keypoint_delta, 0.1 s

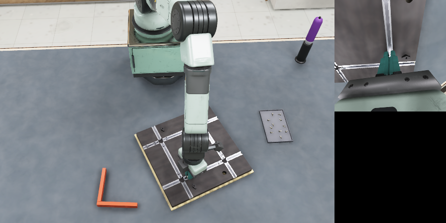R 80 1034 484, 0 100 0, 52 0 -85, 5. Camera 1071, 0 81 58, 100 0 0

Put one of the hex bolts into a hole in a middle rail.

R500501500497501504502501496
